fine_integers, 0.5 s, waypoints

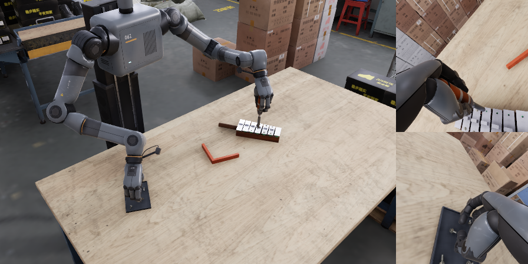R 477 -375 23, 3 -2 -100, 59 -80 4, 3, tips 17 33 108, 25 60 109, 6 44 75, -13 40 66. L 601 266 179, -2 1 -100, -87 50 2, 21, tips 17 -27 123, 25 -63 125, 6 -65 125, -14 -43 56. Base. Camera 1245 -891 991, -53 60 -59, 75 66 -1
47746,-37497,2272,29539,9720,342,272,1717,3282,10763,2512,6003,10928,560,4405,7492,-1308,3986,6626,60129,26627,17865,15686,-27077,-337,2101,1680,-2685,12323,2500,-6346,12473,560,-6527,12457,-1355,-4274,5623,0,0,0

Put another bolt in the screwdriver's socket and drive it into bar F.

47744,-37495,2276,29634,9779,319,279,1719,3280,10799,2540,6004,10925,560,4409,7430,-1328,3987,6565,60129,26627,16665,15690,-27086,-461,670,2000,-5973,11034,2394,-4681,11862,560,-5029,11785,-1338,-4229,5629,1,-1,3
